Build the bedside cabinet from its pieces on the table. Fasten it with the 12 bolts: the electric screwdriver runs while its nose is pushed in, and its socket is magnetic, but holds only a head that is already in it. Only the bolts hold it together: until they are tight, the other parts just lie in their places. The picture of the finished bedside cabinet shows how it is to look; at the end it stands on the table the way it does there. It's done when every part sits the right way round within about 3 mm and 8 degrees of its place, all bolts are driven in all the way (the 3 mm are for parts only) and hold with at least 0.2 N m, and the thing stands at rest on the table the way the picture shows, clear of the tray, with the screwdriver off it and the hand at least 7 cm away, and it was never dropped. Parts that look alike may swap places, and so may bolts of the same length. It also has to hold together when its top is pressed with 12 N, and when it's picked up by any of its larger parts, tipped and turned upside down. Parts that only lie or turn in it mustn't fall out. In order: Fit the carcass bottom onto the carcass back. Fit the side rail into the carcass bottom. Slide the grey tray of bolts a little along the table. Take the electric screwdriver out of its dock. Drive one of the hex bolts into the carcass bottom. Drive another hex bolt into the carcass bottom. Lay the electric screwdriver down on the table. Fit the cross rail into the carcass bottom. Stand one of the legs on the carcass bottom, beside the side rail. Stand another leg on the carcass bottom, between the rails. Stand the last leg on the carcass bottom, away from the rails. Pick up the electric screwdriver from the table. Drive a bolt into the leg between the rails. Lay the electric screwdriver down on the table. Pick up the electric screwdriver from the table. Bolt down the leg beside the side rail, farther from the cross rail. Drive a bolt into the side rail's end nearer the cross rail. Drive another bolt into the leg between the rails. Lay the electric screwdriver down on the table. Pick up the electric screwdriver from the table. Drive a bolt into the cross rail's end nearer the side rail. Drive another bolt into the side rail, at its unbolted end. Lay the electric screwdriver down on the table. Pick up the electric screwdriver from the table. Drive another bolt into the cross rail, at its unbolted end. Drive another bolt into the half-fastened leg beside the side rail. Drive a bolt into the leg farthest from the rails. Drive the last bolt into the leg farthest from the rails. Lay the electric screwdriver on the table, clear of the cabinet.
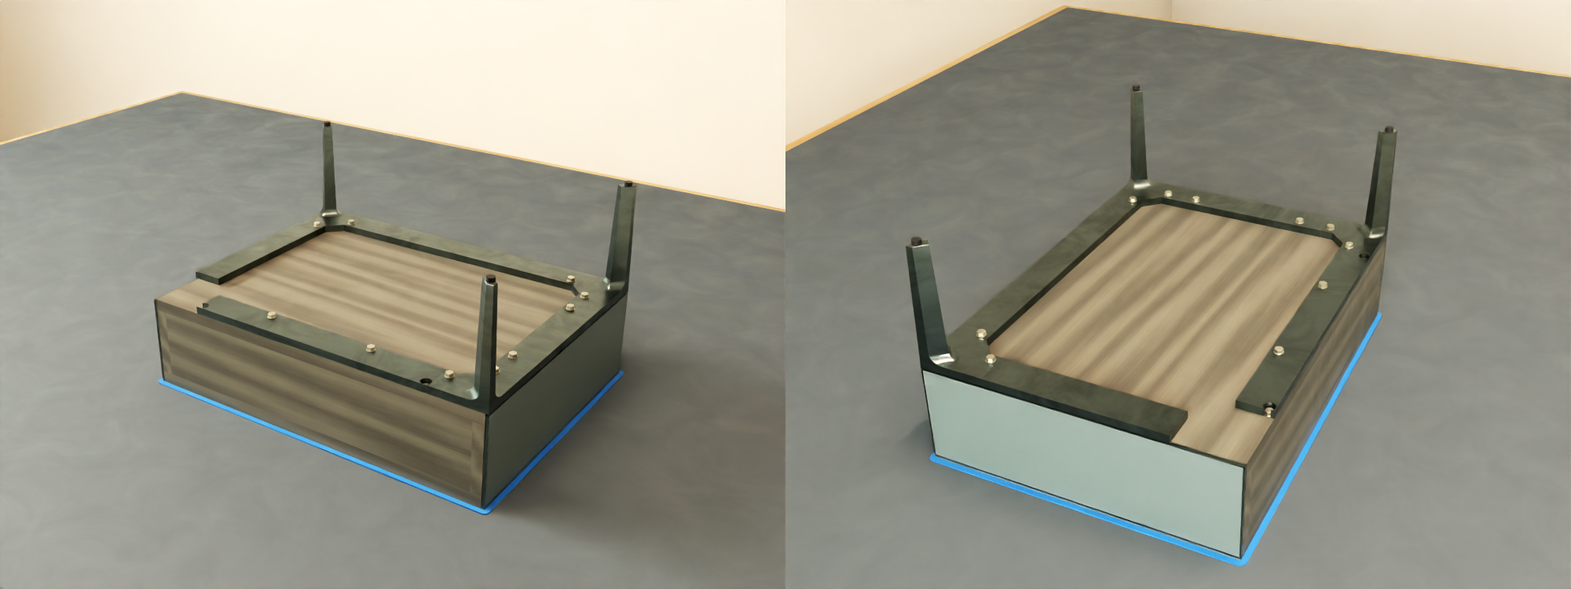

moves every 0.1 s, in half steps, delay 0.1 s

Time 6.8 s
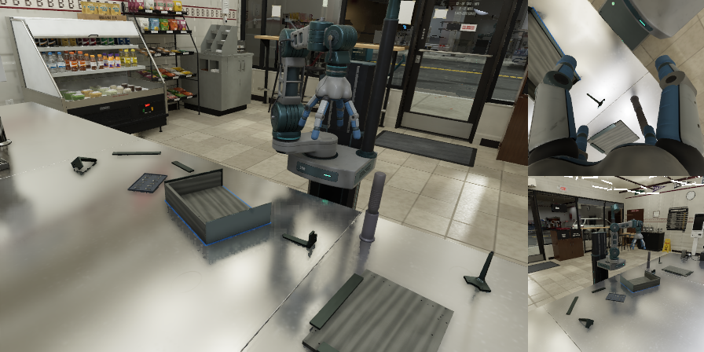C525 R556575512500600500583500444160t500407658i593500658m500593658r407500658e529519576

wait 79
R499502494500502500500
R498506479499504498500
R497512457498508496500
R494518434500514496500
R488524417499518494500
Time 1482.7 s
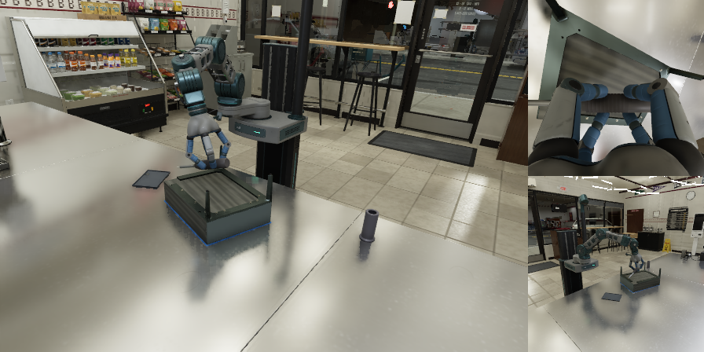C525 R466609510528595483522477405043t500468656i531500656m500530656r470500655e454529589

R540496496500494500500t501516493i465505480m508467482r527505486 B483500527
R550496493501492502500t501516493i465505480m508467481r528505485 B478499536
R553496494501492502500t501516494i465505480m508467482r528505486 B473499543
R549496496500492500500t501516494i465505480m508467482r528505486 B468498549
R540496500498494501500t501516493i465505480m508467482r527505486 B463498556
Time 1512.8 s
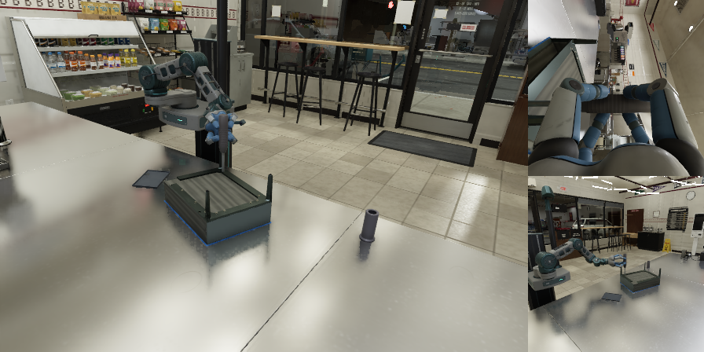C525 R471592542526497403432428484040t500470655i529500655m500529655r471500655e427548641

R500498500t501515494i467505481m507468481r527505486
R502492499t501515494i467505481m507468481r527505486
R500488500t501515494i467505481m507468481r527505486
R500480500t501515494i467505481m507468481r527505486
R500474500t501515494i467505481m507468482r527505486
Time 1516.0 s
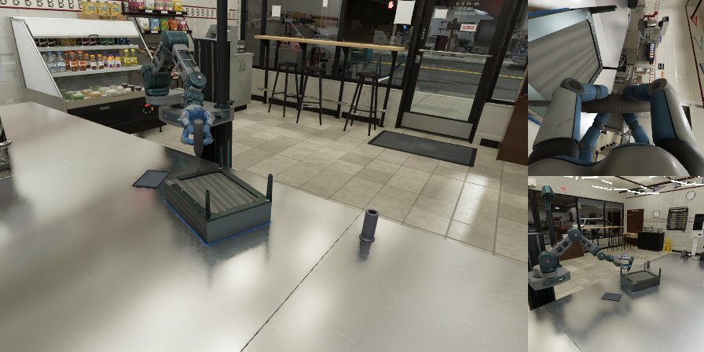C525 R450593527526528408439431461040t500470655i529500655m500529655r471500655e409528633

R460558509528474511500t501515494i467504481m507468481r527505486e445484474
R465552520529468513500t501515494i467504481m507468482r527505486e443486475
R467548528529462514500t501515494i467504481m507468482r527505486e440492474
R466542535529456517500t501515494i467504481m507468482r527505486e445494474
R469538542528452520500t501515494i467504481m507468481r527505486e456496475
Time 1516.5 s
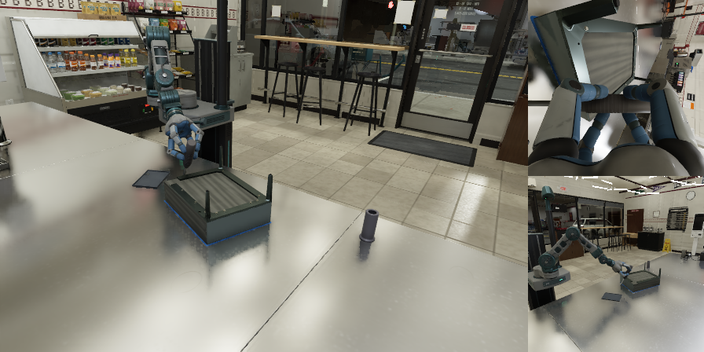C525 R441610533544555429462440430040t500470655i529500655m500529655r471500655e394524627

R478530549526450521500t501515494i467504481m507468481r527505486e469496478
R480520555522450522500t501515494i467504481m507468482r527505486e482494482
R480514559520448526500t501515494i467504481m507468482r527505486e496494487
R483508564518446527500t501515494i467504481m507468482r527505486e507492492
R485502568514444529500t501515494i467504481m507468482r527505486e517488498
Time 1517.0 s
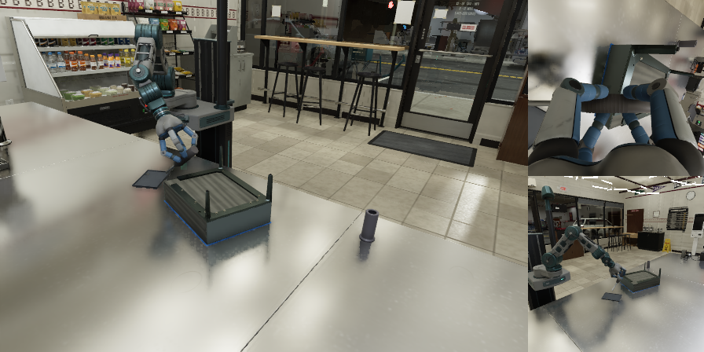C525 R435618549554579470515456412040t500470655i529500655m500529655r471500655e387522622

R485494572512444528500t501515494i467504481m507468482r527505486e523482506
R485488572510446529500t501515494i467504481m507468482r527505486e530478516
R485484570506450526500t501515494i467504481m507468482r527505486e534476523
R490484561504458521500t501515494i467504481m507468482r527504486
R490486547502468517500t501515494i467504481m507468482r527504486e525482523
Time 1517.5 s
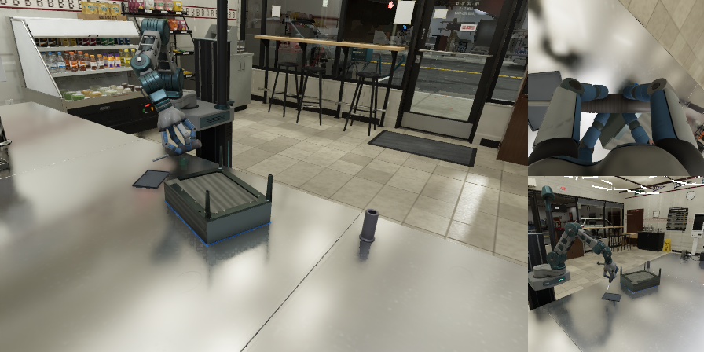C525 R431616568542591498562470427040t500470655i529500655m500529655r471500655e394516626

R492488533502478513500t501515494i467504481m507468482r527504486
R497492521502486508500t501515494i467504481m507468482r527504486
Rt501515494i467504481m507468482r527504486
R497498504t501515494i467504481m507468482r527504486
Rt501515494i467504481m507468482r527504486
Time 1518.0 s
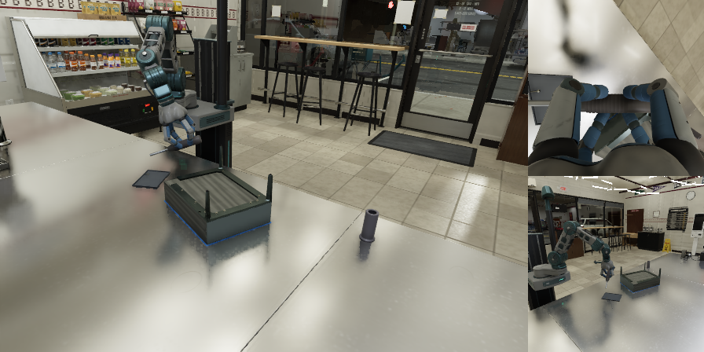C525 R430614573536593503571474434040t500470655i529500655m500529655r471500655e396514629

Rt501515494i467504481m507468482r527504486
Rt501515494i467504481m507468482r527504486
Rt501515494i467504481m507468482r527504486
Rt501515494i467504481m507468482r527504486
Rt501515494i467504481m507468482r527504486
Rt501515494i467504481m507468482r527504486
Rt501515494i467504481m507468482r527504486
Rt501515494i467504481m507468482r527504486
Rt501515494i467504481m507468482r527504486
Rt501515494i467504481m507468482r527504486
Rt501515494i467504481m507468482r527504486
Rt501515494i467504481m507468482r527504486
Rt501515494i467504481m507468482r527504486
Rt501515494i467504481m507468482r527504486
Rt501515494i467504481m507468482r527504486
Rt501515494i467504481m507468482r527504486
Rt501515494i467504481m507468482r527504486
Rt501515494i467504481m507468482r527504486
Rt501515494i467504481m507468482r527504486
Rt501515494i467504481m507468482r527504486
Rt501515494i467504481m507468482r527504486
Rt501515494i467504481m507468482r527504486
Rt501515494i467504481m507468482r527504486
Rt501515494i467504481m507468482r527504486
Rt501515494i467504481m507468482r527504486
Rt501515494i467504481m507468482r527504486
Rt501515494i467504481m507468482r527504486
Rt501515494i467504481m507468482r527504486
Rt501515494i467504481m507468482r527504486
Rt501515494i467504481m507468482r527504486
Rt501515494i467504481m507468482r527504486
Rt501515494i467504481m507468482r527504486
R501504502t501515494i467504481m507468482r527504486
R499512503500498500500t501515494i467504481m507468482r527504486
R499524503t501515494i467504481m507468482r527504486
R499534503t501515494i467504481m507468482r527504486
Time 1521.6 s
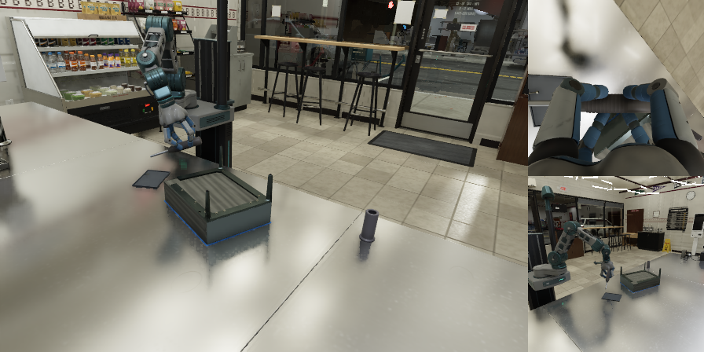C525 R430617574536593503572474435040t500470655i529500655m500529655r471500655e396515628

R502540504t501515494i467504481m507468482r527504486
R500544504498498501500t501515494i467504481m507468482r527504486
R499542503t501515494i467504481m507468482r527504486
R496538502t501515494i467504481m507468482r527504486
R498526501t501515494i467504481m507468482r527504486
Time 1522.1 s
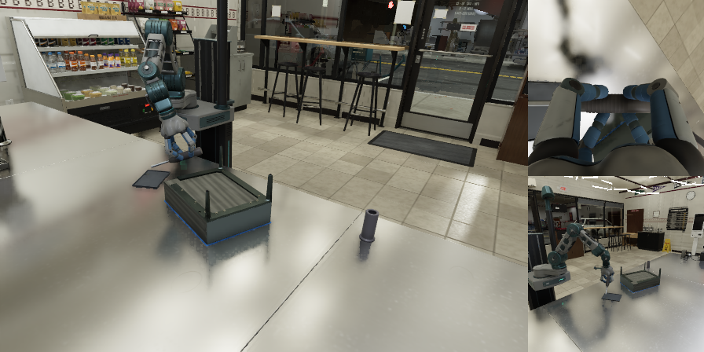C525 R430629574536593503572474436040t500470655i529500655m500529655r471500655e397519622

R498514501500500500500t501515494i467504481m507468482r527504486
Rt501515494i467504481m507468482r527504486
Rt501515494i467504481m507468482r527504486
Rt501515494i467504481m507468482r527504486
Rt501515494i467504481m507468482r527504486
Rt501515494i467504481m507468482r527504486
Rt501515494i467504481m507468482r527504486
Rt501515494i467504481m507468482r527504486
Rt501515494i467504481m507468482r527504486
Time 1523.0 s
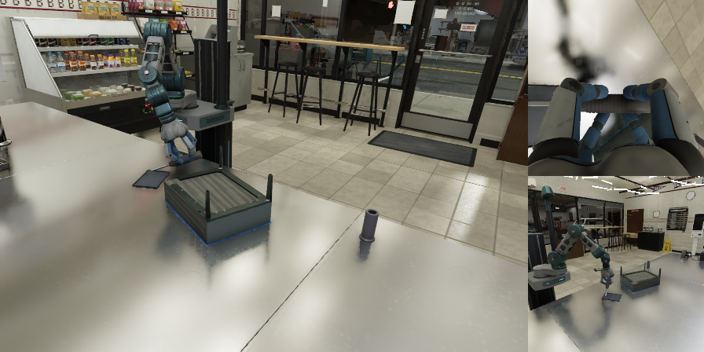C525 R430631574536593503572474436040t500470655i529500655m500529655r471500655e397520621

Rt501515494i467504481m507468482r527504486
Rt501515494i467504481m507468482r527504486
Rt501515494i467504481m507468482r527504486
Rt501515494i467504480m507468481r527504486
Rt501515494i467504480m507468481r527504486
R500498500t501515494i467504481m507468482r527504486
R504498500t501515494i467504481m507468482r527504486
R509498500t501515494i467504481m507468482r527504486
R512496501t501515494i467504481m507468482r527504486
R510496502t501515494i467504481m507468482r527504486
Rt501515494i467504481m507468482r527504486
Rt501515494i467504481m507468482r527504486
